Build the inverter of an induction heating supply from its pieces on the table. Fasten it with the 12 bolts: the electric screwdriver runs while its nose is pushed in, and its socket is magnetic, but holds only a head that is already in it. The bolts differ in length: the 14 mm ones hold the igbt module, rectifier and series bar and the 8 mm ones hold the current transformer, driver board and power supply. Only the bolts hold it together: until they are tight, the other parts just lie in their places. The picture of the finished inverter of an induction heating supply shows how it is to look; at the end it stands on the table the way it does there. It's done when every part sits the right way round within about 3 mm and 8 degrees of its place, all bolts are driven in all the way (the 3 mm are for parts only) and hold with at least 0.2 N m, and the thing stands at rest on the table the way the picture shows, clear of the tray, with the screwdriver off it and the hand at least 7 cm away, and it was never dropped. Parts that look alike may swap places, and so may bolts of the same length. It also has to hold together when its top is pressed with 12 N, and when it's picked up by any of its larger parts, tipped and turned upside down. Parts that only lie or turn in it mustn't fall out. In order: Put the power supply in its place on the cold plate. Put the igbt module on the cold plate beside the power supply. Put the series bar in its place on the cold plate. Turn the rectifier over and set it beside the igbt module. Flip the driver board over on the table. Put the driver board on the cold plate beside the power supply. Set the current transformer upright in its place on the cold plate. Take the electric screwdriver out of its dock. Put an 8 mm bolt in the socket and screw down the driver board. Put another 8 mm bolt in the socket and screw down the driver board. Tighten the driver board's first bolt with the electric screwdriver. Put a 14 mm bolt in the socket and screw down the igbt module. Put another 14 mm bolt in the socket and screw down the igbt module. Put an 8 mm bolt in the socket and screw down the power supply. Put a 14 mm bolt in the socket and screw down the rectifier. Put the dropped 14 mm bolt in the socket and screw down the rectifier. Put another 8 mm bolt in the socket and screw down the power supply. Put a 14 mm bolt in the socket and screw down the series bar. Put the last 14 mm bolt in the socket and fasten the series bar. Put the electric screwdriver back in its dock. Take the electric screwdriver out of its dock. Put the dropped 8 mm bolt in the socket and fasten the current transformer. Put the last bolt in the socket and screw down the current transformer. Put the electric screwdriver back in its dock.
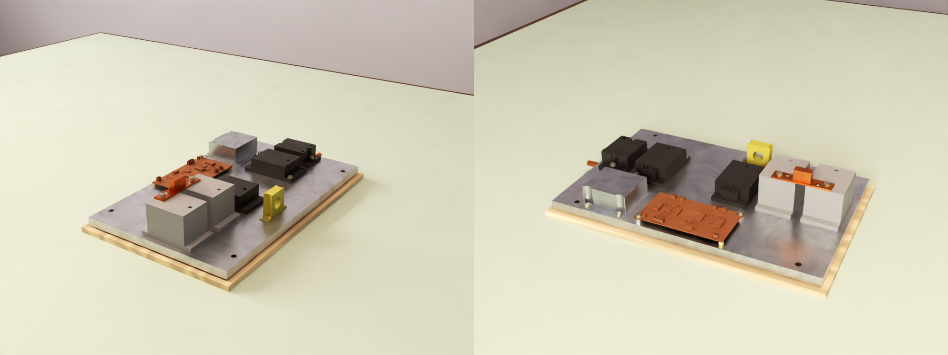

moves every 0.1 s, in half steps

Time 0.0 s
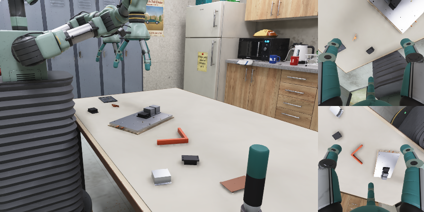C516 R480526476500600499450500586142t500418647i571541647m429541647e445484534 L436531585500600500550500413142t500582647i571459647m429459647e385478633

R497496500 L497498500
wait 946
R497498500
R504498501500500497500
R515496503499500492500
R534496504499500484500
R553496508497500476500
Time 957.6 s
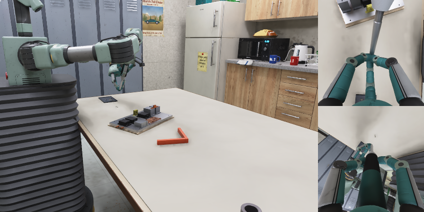C516 R451547584468578553419507441026t500478645i522513646m488509645e463513484 L440576605523585454453468418000t500504645i505500645m496495646e367531669

Rt499529483 L497494500
Rt499529483 L497494498
Rt499529483 L498494496
Rt499529483
Rt499529483
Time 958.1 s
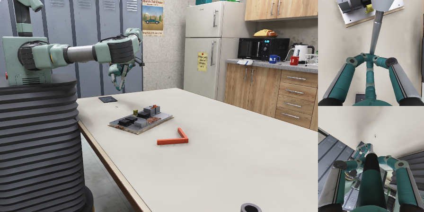C516 R451547584468578553419507441026t500478645i522513646m488509645e463513484 L440575605523585454453468418000t500504645i505499645m496495646e367531669

Rt499529483 L497498500
Rt499529483m529480476 L496502502
Rt499529483 L494506505
Rt499529483 L491510509
Rt499529483 L489518516
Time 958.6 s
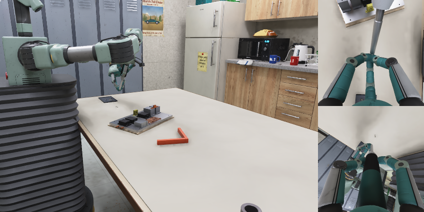C516 R451547584468578553419507441026t500478645i522513646m487509645e463513484 L440576605523585453453468418000t500504645i505500645m496495646e366531669

Rt499529483 L483526527
Rt499529483 L479530534
Rt499529483m530481476 L476532537
Rt499529483 L481524531
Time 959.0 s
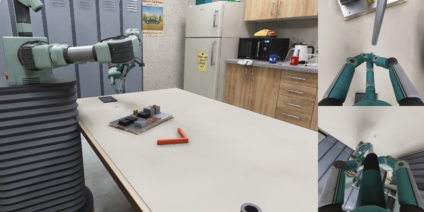C516 R451547584468578553419507441026t500478645i522513646m487509645e463513484 L438580609523585453453468418000t500504645i505500645m496495646e362534671

Rt499529483 L486514520
Rt499529483
Rt499529483
Rt499529483
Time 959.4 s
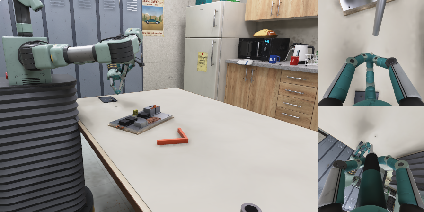C516 R451547584468578553419507441026t500478645i522513646m488509645e463513484 L436583613523585453453468418000t500504645i505500645m496495646e360535672

Rt499529483i463476470
Rt499529483
Rt499529483
Rt499529483
Rt499529483
Rt499529483
Rt499529483
Rt499529483
Rt499529483
Rt499529483
Rt499529483
Rt499529483
Rt499529483
Rt499529483
Rt499529483
Rt499529483
Rt499529483
Rt499529483
Rt499529483
Rt499529483
Rt499529483
Rt499529483
Rt499529483
Rt499529483
Rt499529483
Rt499529483
Rt499529483
Rt499529483
Rt499529483
Rt499529483
Rt499529483
Rt499529483
Rt499529483
Rt499529483
Rt499529483
Rt499529483
Rt499529483
Rt499529483
Rt499529483
Rt499529483
Rt499529483
Rt499529483
Rt499529483
Rt499529483
Rt499529483
Rt499529483
Rt499529483
Rt499529483
Rt499529483
R498494499497510505500t499529483 L501494496
R498494499491528516500t499529483 L504488488
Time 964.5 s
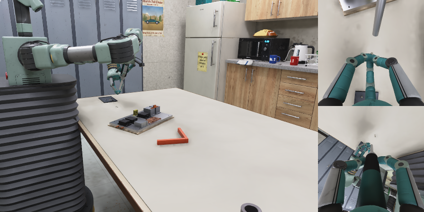C516 R451547584468578553419506442026t500478645i522513646m488509645e463513484 L436583613523585453453468418000t500504645i505500645m496495646e360535672

R500494500488534521500t499529483 L507482480
Rt499529483 L511478474
R498496499494514508500t499529483 L511474471
Rt499529483 L512472469
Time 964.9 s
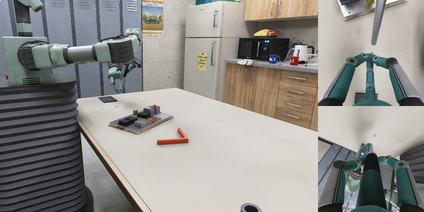C516 R451547584469578554411496455026t500478645i522512646m488509645e463513484 L438580609523585453453468418000t500504645i505500645m496495646e363533671

Rt499529483 L510474472
R498496499500500500500t499529483 L508478479
Rt499529483 L505484486
Rt499529483 L502488494
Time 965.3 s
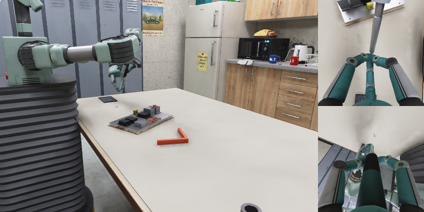C516 R451547584469578554411495455026t500478645i522512646m488509645e463513484 L440577605523585454453468418000t500504645i505500645m496495646e366532669

Rt499529483
R496494499t499529483
Rt499529483
Rt499529483
Rt499529483
Rt499529483
Rt499529483
Rt499529483
Rt499529483
Rt499529483
Rt499529483
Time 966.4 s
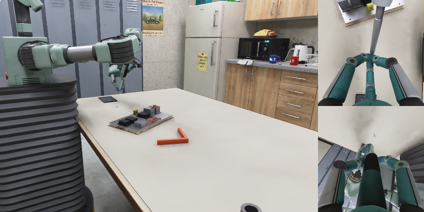C516 R451546584469578554411495455026t500478645i522512646m488509645e463513484 L440576605523585453453468418000t500504645i505500645m496495646e366531669

Rt499529483
Rt499529483
Rt499529483
Rt499529483
Rt499529483
Rt499529483 L497496498
Rt499529483 L498494496
Rt499529483 L498492496
Rt499529483
Rt499529483
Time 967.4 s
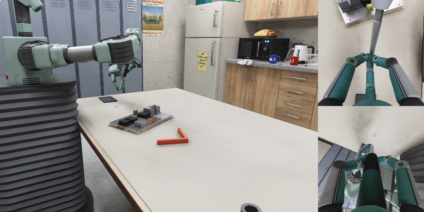C516 R451547584469578554411495455026t500478645i522512646m488509645e463513484 L440576605523585453453468418000t500504645i505500645m496495646e366531669

Rt499529483 L498494499
Rt499529483 L497496498
Rt499529483
Rt499529483 L500496497
Rt499529483
Rt499529483
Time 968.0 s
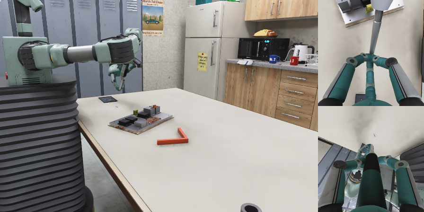C516 R451546584469578554411495455026t500478645i522512646m488509645e463513483 L440575605523585453453468418000t500504645i505500645m496495646e366531669

Rt499529483 L499496502
Rt499529483 L497494500
Rt499529483
Rt499529483 L494496498
Rt499529483
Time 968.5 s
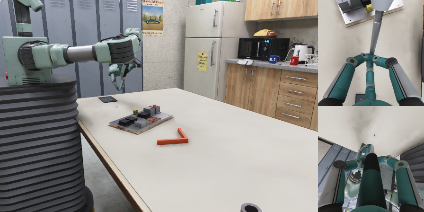C516 R451546584469578554411495455026t500478645i522513646m488509645e463513483 L440575605523585454453468418000t500504645i505499645m496495646e366531669

Rt499529483 L495498497
Rt499529483 L500498497
Rt499529483
Rt499529483 L503498500
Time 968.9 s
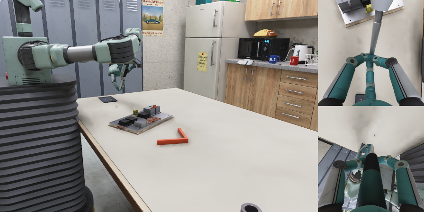C516 R451546584469578554411495455026t500478645i522513646m488509645e463513483 L440575605523585454453468418000t500504645i505499645m496495646e367531669

Rt499529483 L502496501
Rt499529483 L499494502
Rt499529483 L496494502
Rt499529483 L493494500
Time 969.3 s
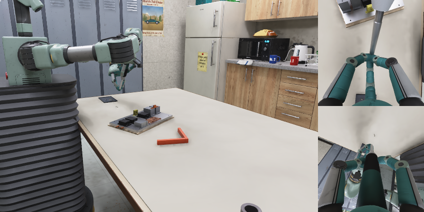C516 R451546584469578554411496455026t500478645i522512646m488509645e463513483 L440575605523585454453468418000t500504645i505500645m496495646e367531669

Rt499529483 L496494499
Rt499529483 L498496496
Rt499529483 L500494497
Rt499529483 L501494496
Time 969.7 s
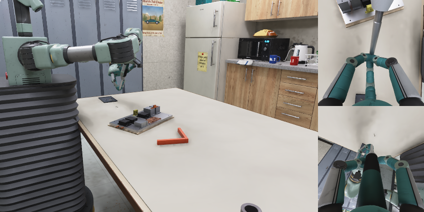C516 R451546584469578554411495455026t500478645i522512646m488509645e463513483 L440575605523586454453468418000t500504645i505499645m496495646e367531669

Rt499529483
Rt499529483
Rt499529483 L497500500
Rt499529483 L495504504
Rt499529483 L493508507
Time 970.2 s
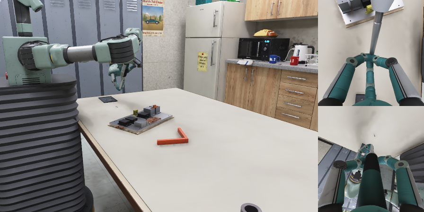C516 R451546584469578554411495455026t500478645i522512646m488509645e463513483 L440575605523585454453468418000t500504645i505499645m496495646e367531669

Rt499529483 L489514512
Rt499529483 L484522523
Rt499529483 L480528532
Rt499529483 L476530537
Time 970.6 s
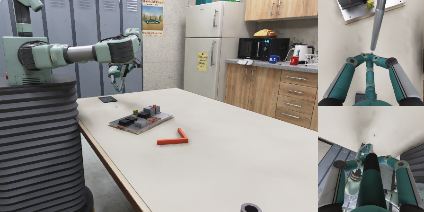C516 R451547584469578554411495455026t500478645i522512646m488509645e463513484 L439578608523585454453468418000t500504645i505499645m496495646e364532670

Rt499529483 L478530536
Rt499529483 L483520527
R498496499t499529483
Rt499529483
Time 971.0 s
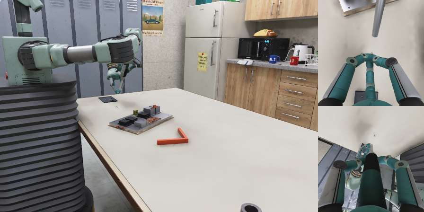C516 R451547584469578554411495455026t500478645i522512646m488509645e463513484 L436582612523585453453468418000t500504645i505499645m496495646e360534672

Rt499529483
Rt499529483
Rt499529483
Rt499529483
Rt499529483
Rt499529483
Rt499529483
Rt499529483
Rt499529483
Rt499529483
Rt499529483
Rt499529483
Rt499529483
Rt499529483
Rt499529483
Rt499529483
Rt499529483
Rt499529483
Rt499529483
Rt499529483
Rt499529483
Rt499529483
Rt499529483
Rt499529483
Rt499529483
Rt499529483
Rt499529483
Rt499529483
Rt499529483
Rt499529483
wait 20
R498496499499504502500 L498496496
R498496499494520513500 L502492490
R500496500487536522500 L505484482
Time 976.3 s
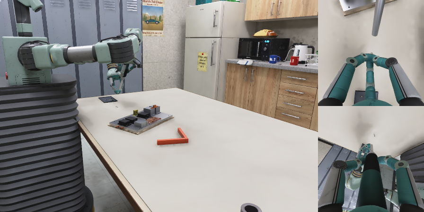C516 R451547584469578554410494457026t500478645i522512646m488509645e463513483 L436582612523585453453468418000t500504645i505499645m496495646e360534672

R500494500484550530500 L510478475
R500494500483552532500 L513474470
R500494500487538522500 L515474469
L513474470
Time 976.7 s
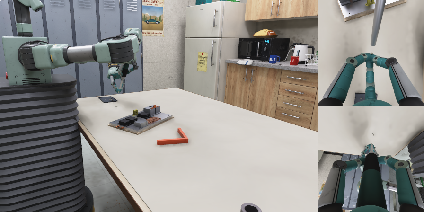C516 R451546585470578555405477480026t500478645i522512646m488509645e463513483 L438580609523585453453468418000t500504645i505499645m496495646e363533670

R497496500m530482476 L509478477
R497496500499502502500 L506482485
L501488491
L500490497
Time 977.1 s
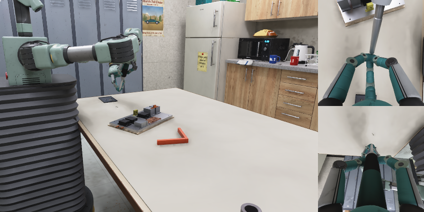C516 R451546585471578555405473487026t500478645i522512646m488510645e463513483 L440576605523585454453468418000t500504645i505499645m496495646e366531669

hold
hold
hold
hold
Rm530481476
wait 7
Ri463477470
hold
hold
L498496499
L498494499
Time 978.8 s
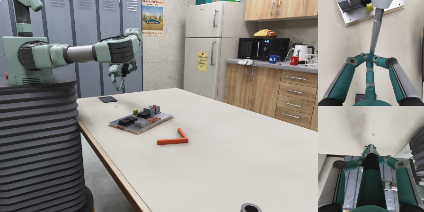C516 R451546585470578555405473486026t500478645i522512646m488509645e463513483 L440576605523585453453468418000t500504645i505499645m496495646e366531669

hold
R497496498 L500494497
L498494496
L498494496
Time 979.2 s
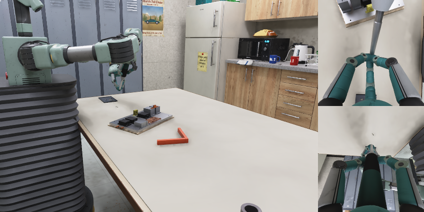C516 R451547585470578555405473486026t500478645i522512646m488509645e463513483 L440575605523585453453468418000t500504645i505499645m496495646e366531669

hold
L500496497
hold
L500496500
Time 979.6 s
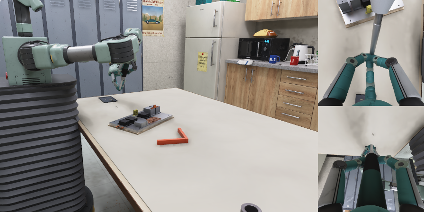C516 R451547585470578555405473487026t500478645i522512646m488509645e463513483 L441575605523585453453468418000t500504645i505500645m496495646e367531669

hold
L496496502
L494496501
L494498498
hold
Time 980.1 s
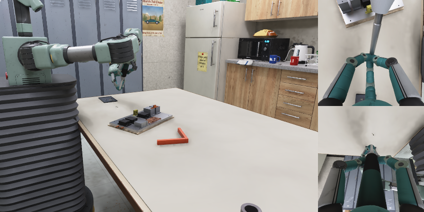C516 R451547585470578555405473486026t500478645i522512646m488509645e463513483 L440575605523585453453468418000t500504645i505500645m496495646e367530669

L498500496
L500500497
hold
L499498502
L498496503
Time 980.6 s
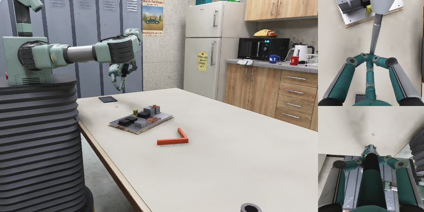C516 R451547585470578555405473486026t500478645i522512646m488509645e463513483 L441575604523585453453468418000t500504645i505500645m496495646e367531669

hold
L494494501
L494496498
hold
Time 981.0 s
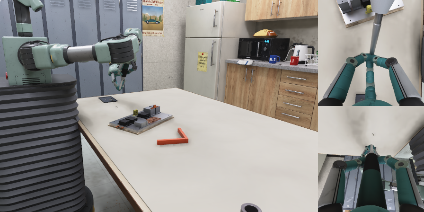C516 R451547585470578555405473486026t500478645i522512646m488509645e463513483 L440575605523585453453468418000t500504645i505500645m496495646e366530669

L495498497
L500498497
hold
L501496498
